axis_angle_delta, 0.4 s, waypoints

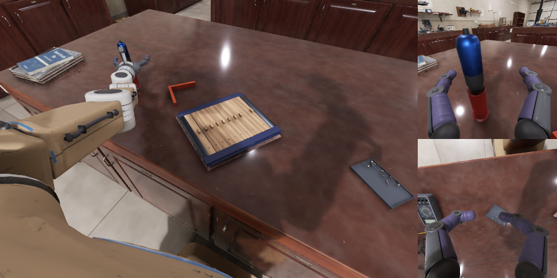R 414 -366 250, 0 0 -100, 17 99 0, 39, tips 0 -28 130, 0 27 131. L 635 704 143, 79 60 -10, 60 -80 0, 120, tips 0 69 146, 0 -68 146. Base. Head 28 50. Camera 96 37 540, 56 30 -77, 47 -88 0

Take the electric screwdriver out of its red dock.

right position: 0.0 0.0 0.0; gripper: 3.9; thumb: 0.0 0.0 0.0; index: 0.0 0.0 0.0
left position: 0.1 0.0 0.0; rotation: -0.48 0.09 -0.87 0.2; gripper: 11.5; thumb: 0.0 -0.7 0.3; index: 0.0 0.3 0.1
base: 0.0 0.0 0.0
